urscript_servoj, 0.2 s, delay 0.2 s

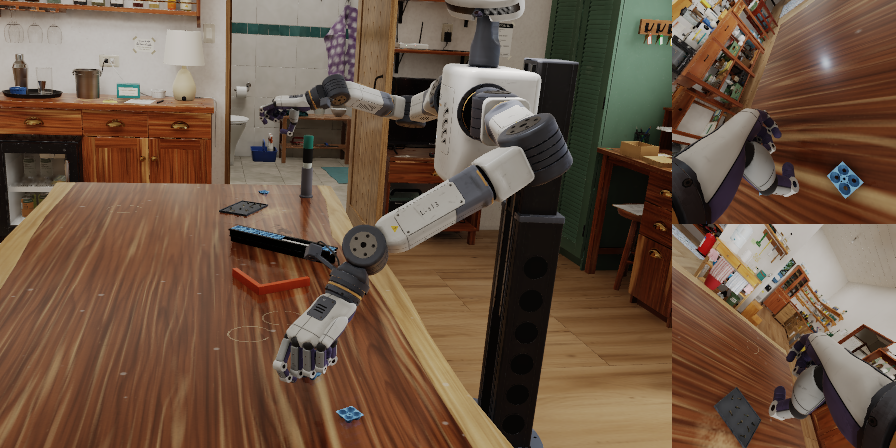R joints 20 74 -15 125 32 -58 44, 560 -381 270, 46 -14 -88, 89 3 46, 26, tips 16 19 106, 17 76 107, 6 44 74, -10 40 66, -21 39 60. L joints 87 89 -119 82 57 -34 62, 451 683 40, -1 0 -100, -73 -68 1, 27, tips 16 -18 106, 16 -76 107, 6 -44 74, -10 -41 66, -21 -39 59. Torso joints 668. Base. Camera 475 1655 574, -6 -96 -28, -100 4 5
servoj([0.3469, 1.2910, -0.2540, 2.1840, 0.5590, -1.0153, 0.7756]) # right
rq_move(185) # right
set_thumb([0.016, 0.019, 0.106]) # right
set_index([0.017, 0.076, 0.107]) # right
set_middle([0.006, 0.044, 0.074]) # right
set_ring([-0.010, 0.040, 0.066]) # right
set_little([-0.021, 0.039, 0.060]) # right
servoj([1.5239, 1.5449, -2.0692, 1.4258, 0.9957, -0.5863, 1.0806]) # left
rq_move(184) # left
set_thumb([0.016, -0.018, 0.106]) # left
set_index([0.016, -0.076, 0.107]) # left
set_middle([0.006, -0.044, 0.074]) # left
set_ring([-0.010, -0.041, 0.066]) # left
set_little([-0.021, -0.039, 0.059]) # left
set_torso([0.668])
set_base([0.000, 0.000, 0.0000])

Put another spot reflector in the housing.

set_middle([0.006, 0.044, 0.073]) # right
set_ring([-0.010, 0.041, 0.066]) # right
servoj([1.4475, 1.4013, -2.0388, 1.1818, 1.6851, -0.3790, 0.1571]) # left
set_thumb([0.016, -0.019, 0.106]) # left
set_index([0.016, -0.076, 0.108]) # left
set_ring([-0.010, -0.040, 0.065]) # left
